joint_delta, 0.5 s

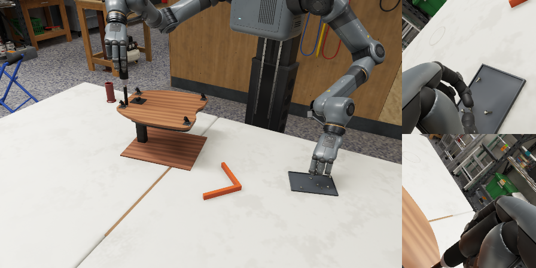R joints 44 39 -23 91 63 -70 -13, 686 -150 1088, 12 7 -99, 67 73 13, 14, tips 6 30 121, 25 63 124, 6 58 123, -14 43 56. L joints -30 43 -3 110 19 -44 26, 382 460 799, -5 7 -100, -99 -16 4, 0, tips 17 -35 107, 25 -58 109, 6 -44 75, -13 -40 67. Torso joints 741. Base. Camera 1197 638 1406, -64 -55 -54, -66 75 2

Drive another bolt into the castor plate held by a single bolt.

R494493492482498511488487t514533486i499482493m500487492r500500500 L506501498498501495500501t500500500i500500500m500500500r500500500 T499 B500500500
